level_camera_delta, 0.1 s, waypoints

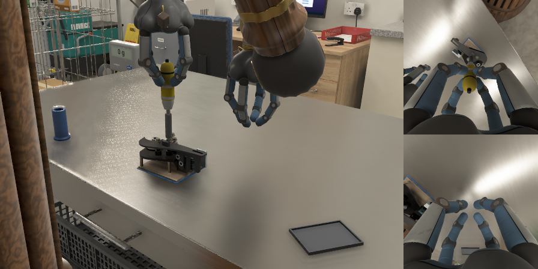R 131 381 1061, 0 100 -1, 88 0 -47, 28, tips 0 -24 179, 23 0 179, 0 23 179, -24 0 179. L -79 250 969, 3 100 1, -64 3 -77, 25, tips 0 21 177, 23 1 178, 0 -23 177, -21 1 178. Base. Camera 488, 0 37 93, 100 -1 0

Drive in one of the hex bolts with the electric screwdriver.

R500500500500500500499t500500500i501500500m500500500r500500500 L500504500500500501485t502480488i470497482m502535477r529499481 B500500500
